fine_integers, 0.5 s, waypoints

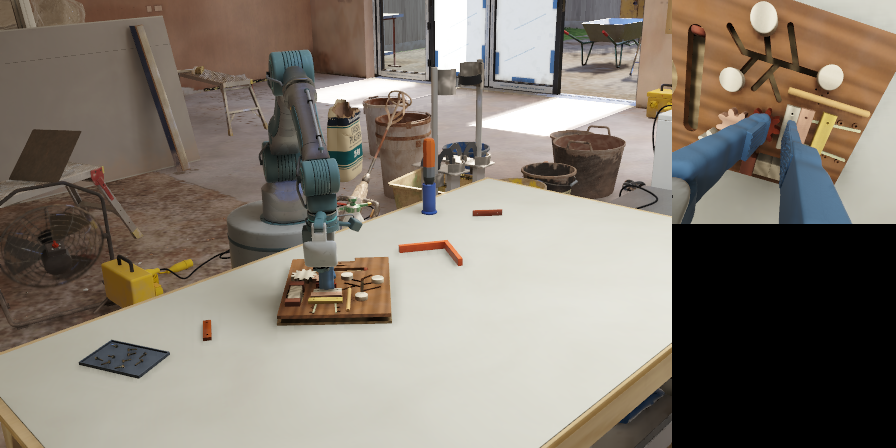R 559 -306 49, -4 4 -100, 71 -71 -5, 19. Base. Camera 1691 -1251 713, -71 62 -34, 67 74 -5
55851,-30606,4944,-28546,-11824,279,1888,0,0,0

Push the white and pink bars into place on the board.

55829,-30563,4585,-28541,-11829,280,1888,0,20,2
